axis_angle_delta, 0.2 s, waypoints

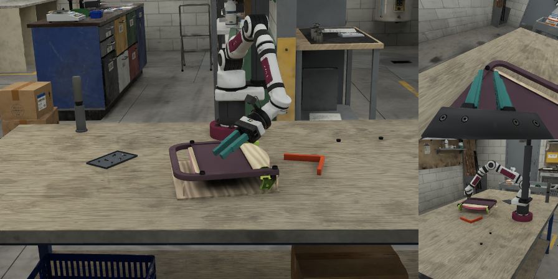R 563 -21 118, 55 -71 -44, -78 -63 3, 23. Camera 2108 45 635, -95 -6 -29, -5 100 -3

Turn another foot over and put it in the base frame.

position: -3.4 4.0 0.1; rotation: 0.51 0.81 0.29 6.8
